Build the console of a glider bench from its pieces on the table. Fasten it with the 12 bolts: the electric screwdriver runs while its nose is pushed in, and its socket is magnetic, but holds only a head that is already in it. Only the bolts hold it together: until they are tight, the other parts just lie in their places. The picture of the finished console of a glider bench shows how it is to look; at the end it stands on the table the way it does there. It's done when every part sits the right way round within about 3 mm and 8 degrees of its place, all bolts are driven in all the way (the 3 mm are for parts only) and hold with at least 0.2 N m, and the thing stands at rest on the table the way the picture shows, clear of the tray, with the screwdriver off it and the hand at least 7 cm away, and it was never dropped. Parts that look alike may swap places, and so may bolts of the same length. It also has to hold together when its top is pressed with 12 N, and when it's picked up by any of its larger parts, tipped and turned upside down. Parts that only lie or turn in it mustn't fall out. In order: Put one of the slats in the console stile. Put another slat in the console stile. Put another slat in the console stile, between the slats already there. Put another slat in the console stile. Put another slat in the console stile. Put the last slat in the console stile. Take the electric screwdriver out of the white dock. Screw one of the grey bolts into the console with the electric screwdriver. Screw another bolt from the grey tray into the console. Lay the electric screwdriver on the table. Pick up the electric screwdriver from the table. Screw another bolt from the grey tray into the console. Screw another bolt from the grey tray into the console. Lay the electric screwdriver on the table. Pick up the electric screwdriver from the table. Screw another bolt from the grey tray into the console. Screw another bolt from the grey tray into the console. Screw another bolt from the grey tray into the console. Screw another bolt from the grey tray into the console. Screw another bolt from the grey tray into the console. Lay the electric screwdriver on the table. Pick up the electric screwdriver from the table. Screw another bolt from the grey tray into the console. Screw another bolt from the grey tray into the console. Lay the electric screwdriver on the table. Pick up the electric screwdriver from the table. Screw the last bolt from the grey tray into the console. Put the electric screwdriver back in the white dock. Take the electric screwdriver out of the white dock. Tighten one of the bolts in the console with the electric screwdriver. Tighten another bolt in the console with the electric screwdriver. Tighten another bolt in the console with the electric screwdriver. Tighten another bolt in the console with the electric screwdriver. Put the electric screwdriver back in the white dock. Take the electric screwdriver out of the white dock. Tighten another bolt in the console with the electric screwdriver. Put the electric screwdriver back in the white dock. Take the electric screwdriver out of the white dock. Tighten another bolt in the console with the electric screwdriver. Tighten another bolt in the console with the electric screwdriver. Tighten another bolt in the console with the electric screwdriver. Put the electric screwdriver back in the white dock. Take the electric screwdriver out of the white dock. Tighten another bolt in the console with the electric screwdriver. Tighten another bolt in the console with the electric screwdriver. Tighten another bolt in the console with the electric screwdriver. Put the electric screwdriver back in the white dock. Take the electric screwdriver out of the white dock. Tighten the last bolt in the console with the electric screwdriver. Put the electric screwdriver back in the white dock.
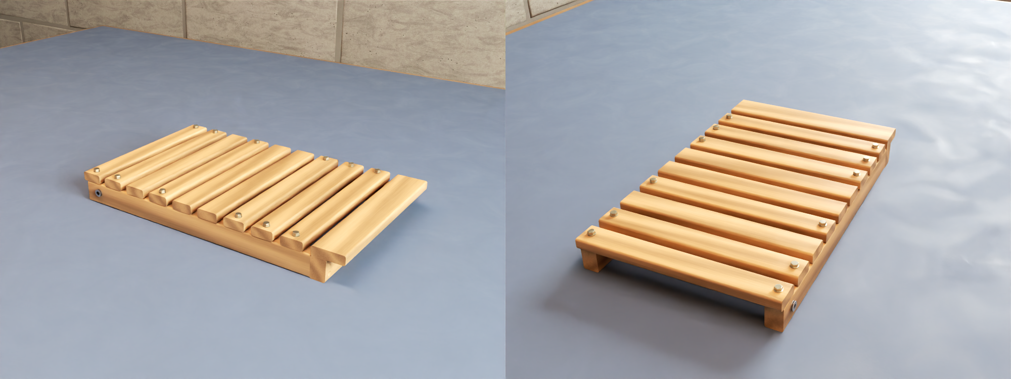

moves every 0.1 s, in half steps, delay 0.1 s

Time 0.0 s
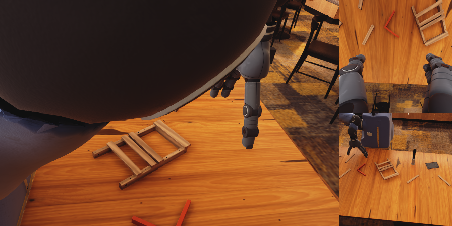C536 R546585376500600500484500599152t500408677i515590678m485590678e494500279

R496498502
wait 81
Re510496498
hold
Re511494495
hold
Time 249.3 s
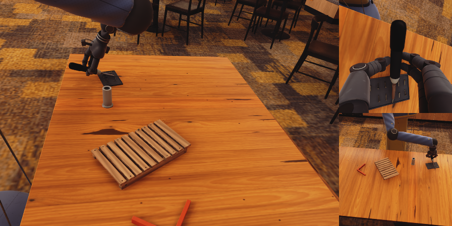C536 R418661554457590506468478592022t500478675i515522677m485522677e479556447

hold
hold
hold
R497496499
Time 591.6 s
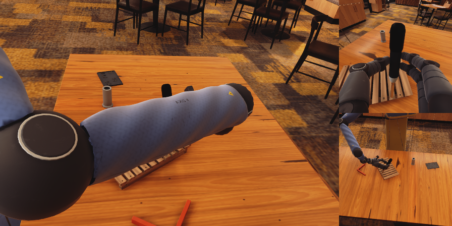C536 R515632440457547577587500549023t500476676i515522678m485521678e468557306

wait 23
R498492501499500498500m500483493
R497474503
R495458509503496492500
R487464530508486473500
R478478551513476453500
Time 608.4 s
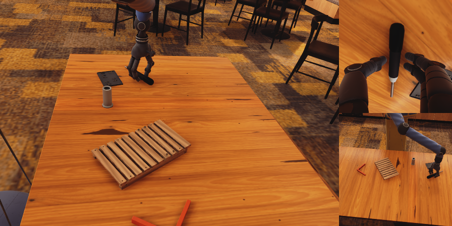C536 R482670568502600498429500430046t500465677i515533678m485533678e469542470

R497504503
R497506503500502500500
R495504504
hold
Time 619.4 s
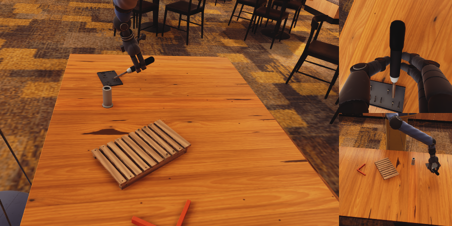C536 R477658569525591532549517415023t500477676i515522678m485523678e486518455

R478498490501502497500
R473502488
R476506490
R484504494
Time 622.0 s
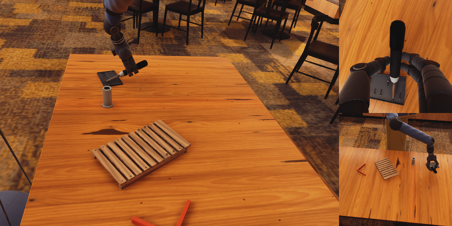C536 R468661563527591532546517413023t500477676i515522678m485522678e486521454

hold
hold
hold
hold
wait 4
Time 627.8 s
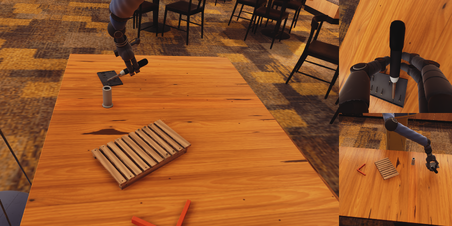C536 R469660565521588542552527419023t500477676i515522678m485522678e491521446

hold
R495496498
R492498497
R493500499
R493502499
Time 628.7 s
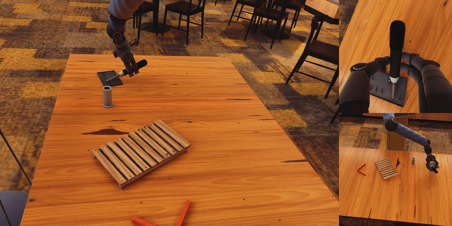C536 R468661564521588542552527419023t500477676i515522678m485522677e491522446

hold
hold
hold
hold
hold
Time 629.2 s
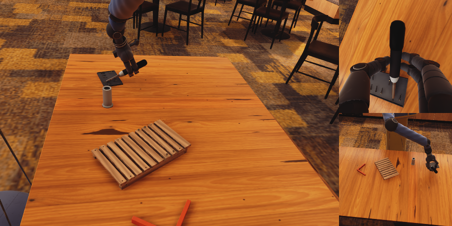C536 R468661564521588542552527419023t500477676i515522678m485522677e491522446

hold
R496496500
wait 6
R501494502
R509492505
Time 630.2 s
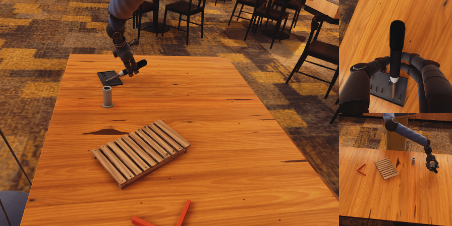C536 R468661564521588542552527419023t500477676i515522678m485522677e491522446

R519490509504496500500e504496490
R526490511510494504500
R524490510513494505500
R517490504513494505500
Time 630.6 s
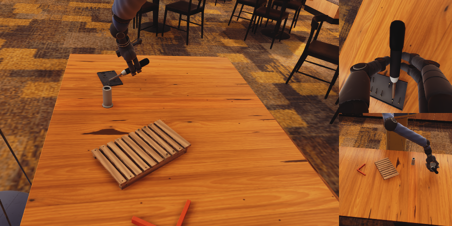C536 R473659566518587547554532422023t500477676i515522678m485522677e493522441

R508490503
hold
R496496502503500501500
hold
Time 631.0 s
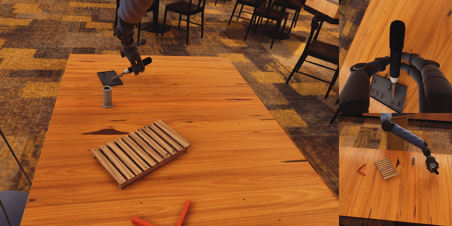C536 R474658567515585551555536424023t500477676i515522678m485522677e494522439

hold
hold
hold
hold
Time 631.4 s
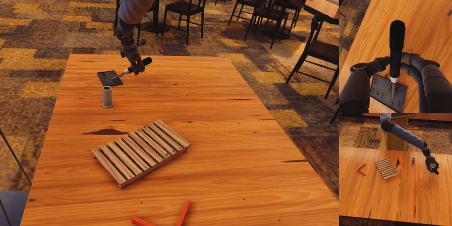C536 R474659567515584552554537425023t500477676i515522678m485522677e494522438

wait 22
R496496500
R485494495
R476494490
R476500489
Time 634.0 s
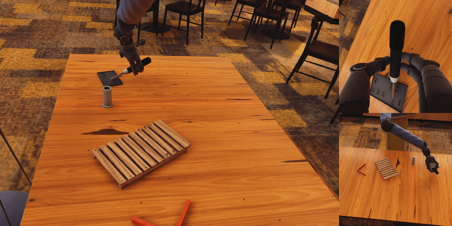C536 R472658566515584552554537425023t500477676i515522678m485522677e494522437

R479506492
R487504495
hold
Rt500521491
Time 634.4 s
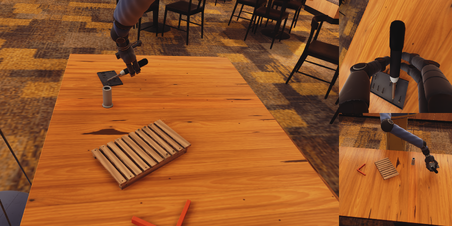C536 R470660565515584552554537425023t500477676i515522678m485522677e494524437

R498496501
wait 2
R496496500
R492498497
R490500498
R493500499
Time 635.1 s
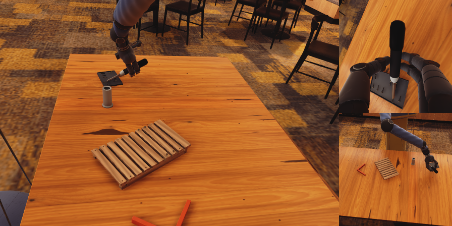C536 R469660564514584552554537425023t500477676i515522678m485522677e494524437

R496500500
R495498498
hold
hold
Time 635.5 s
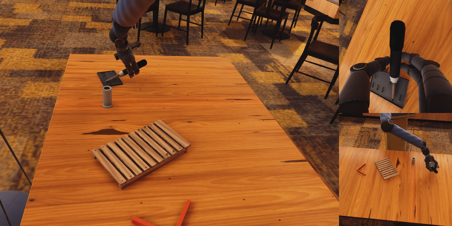C536 R468661564514584552554537425023t500477676i515522678m485522677e494524437

hold
hold
hold
hold
hold
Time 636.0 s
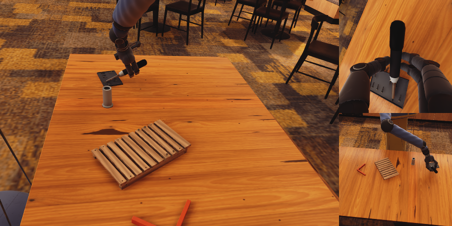C536 R468661564514584552554537425023t500477676i515522678m485522677e494524437

R496496500
hold
hold
hold
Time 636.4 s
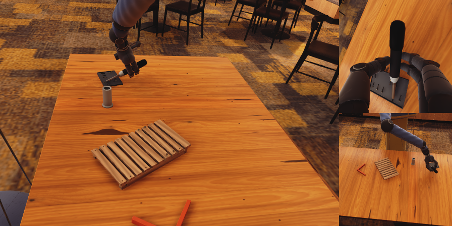C536 R468661564515584552554537425023t500477676i515522678m485522677e494524437

hold
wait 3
R498496501
R503494503
R511492506
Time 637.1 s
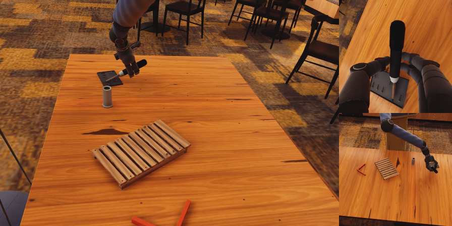C536 R468661564514584552554537425023t500477676i515522678m485522677e494524437

R522490510505496502500
R524490511511494506500
R521490508514494507500
R512490503511496506500
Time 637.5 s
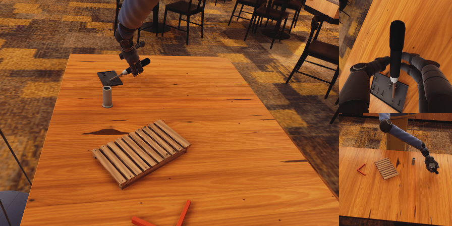C536 R473659566511582556555542428023t500477676i515522678m485522677e495525434

R504492500507498501500
R500496500
hold
hold
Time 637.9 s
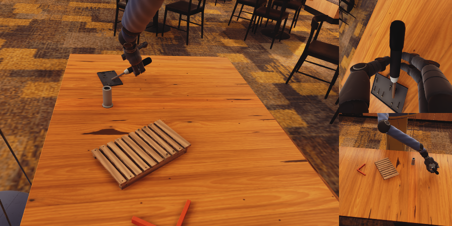C536 R474659567509580560556546431023t500477676i515522678m485522677e496526430

hold
hold
hold
hold
hold
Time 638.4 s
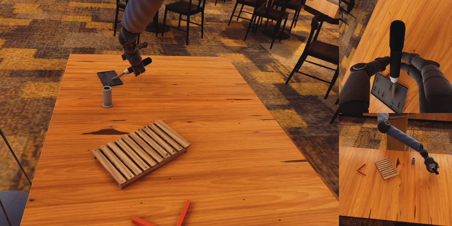C536 R474659567509580560556546431023t500477676i515522678m485522677e496526430

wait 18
R490494498
R482492493e502496504
R476496490
R476502490
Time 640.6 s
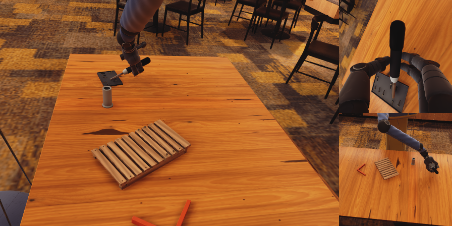C536 R471659566509579560556546431023t500477676i515522678m485522677e497525430

R484504494
R490502498
hold
hold
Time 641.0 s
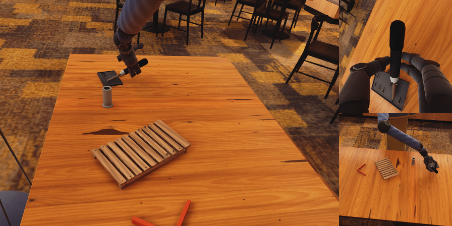C536 R469660565509580560556546431023t500477676i515522678m485522677e496526430

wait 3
R495496498
R492496497
R492500497
R495502498
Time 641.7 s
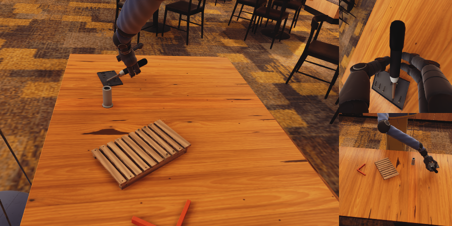C536 R469660564509579560556546431023t500477676i515522678m485522677e496526430

R496500500
R496498500
R496496500
hold
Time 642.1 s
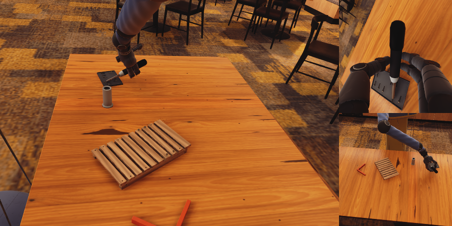C536 R468661564509580560556546431023t500477676i515522678m485522677e496527430

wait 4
R496496500
R495496498
hold
hold
hold
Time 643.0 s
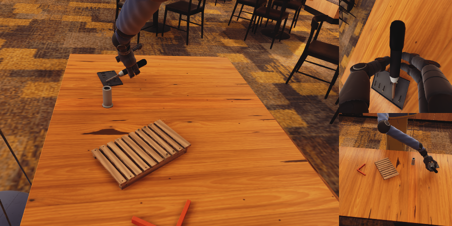C536 R468660564509579560556546431023t500477676i515522678m485522677e496527430

hold
hold
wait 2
R498496501
R504494505
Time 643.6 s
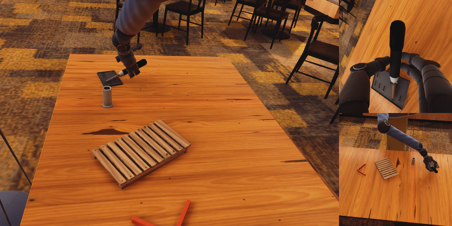C536 R468660564509580560556546431023t500477676i515522678m485522677e496527430

R515492509503498503500
R525490513509496505500
R525490509513494505500
R518490506513494505500
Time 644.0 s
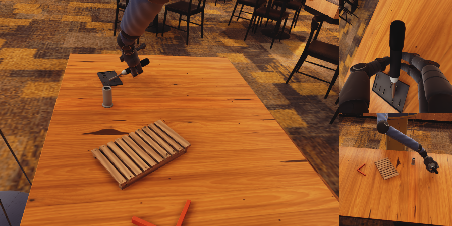C536 R472659566505577563556550434023t500477676i515522678m485522677e497527428

R508492503509496505500
hold
R496496502502498499500
hold
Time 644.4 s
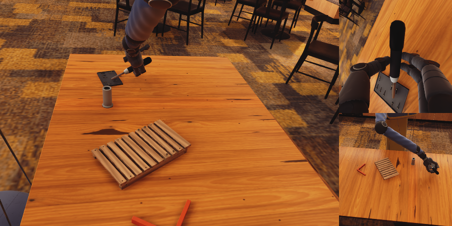C536 R474659567502574567557555439023t500477676i515522678m485522677e498529424

hold
hold
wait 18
R496496500
R487494495
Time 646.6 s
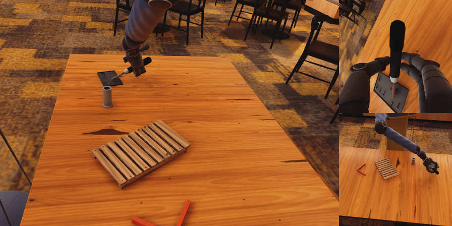C536 R474659567502574568557555439023t500477676i515522678m485522677e498529424

R480494489500502500500
R477500488
R481506491
R487504495
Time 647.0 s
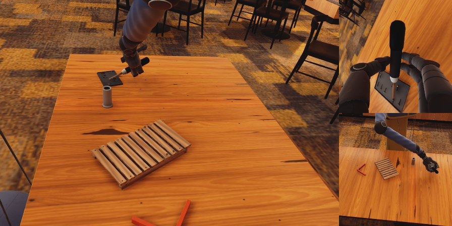C536 R470659565502574568556555438023t500477676i515522678m485522677e498530423

hold
hold
hold
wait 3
R495496498
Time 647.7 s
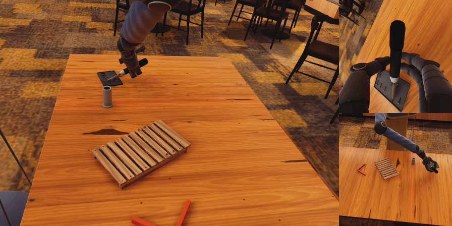C536 R469660564502574568556555438023t500477676i515522678m485522677e498531423

R492498497
R492500497
R495502498
R496500500
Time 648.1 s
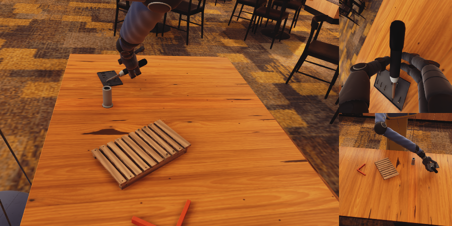C536 R469660564502574568556555438023t500477676i515522678m485522677e498531422

R496498500
R496496500
hold
hold
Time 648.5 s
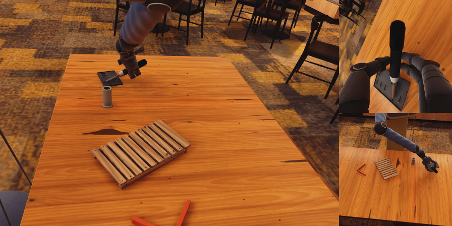C536 R468661564502574568556555438023t500477676i515522678m485522677e498531422

hold
hold
hold
R496496500
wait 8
R501496502
R506494504497500499500
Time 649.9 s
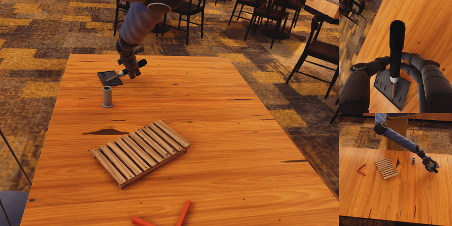C536 R468661564502574568556555438023t500477676i515522678m485522677e498531422

R509492507489504494500
R509490511480510489500
R505490513476512489500t500521492e481464573
R507492510473512488500
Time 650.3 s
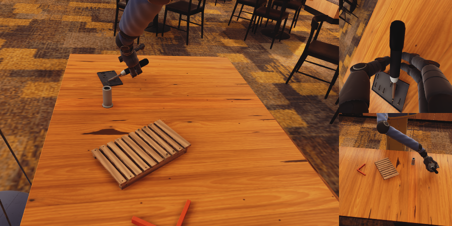C536 R471660566509581558555544429023t500477676i515522678m485522677e496526432

R508490509472512486500
R505490507472512486500
R505490507472514486500
R503490507474514485500
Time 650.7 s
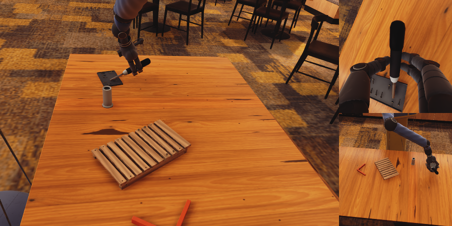C536 R473659567522589540552524418023t500477676i515522678m485522677e489520449

R501492506474514485500
R498492505475512487500
R497492503483508492500
R498494501491504495500
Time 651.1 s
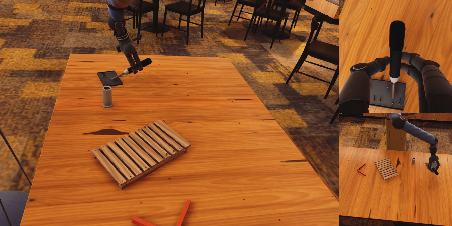C536 R474659568531592524546507412023t500477676i515522678m485522677e481518463

hold
hold
hold
hold
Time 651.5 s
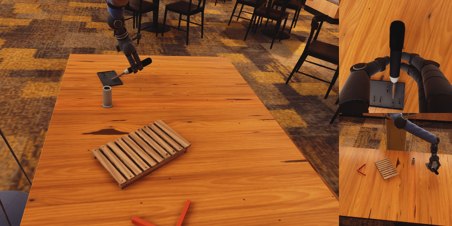C536 R474659567532592522546505411023t500477676i515522678m485522677e480518464

hold
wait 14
Rm500483493
hold
hold
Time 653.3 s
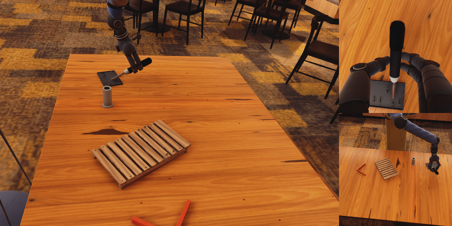C536 R474659567533592522546505411023t500477676i515522678m485522677e480518464

R490494496
R478492490502498499500t500522491
R476498489
R481504491
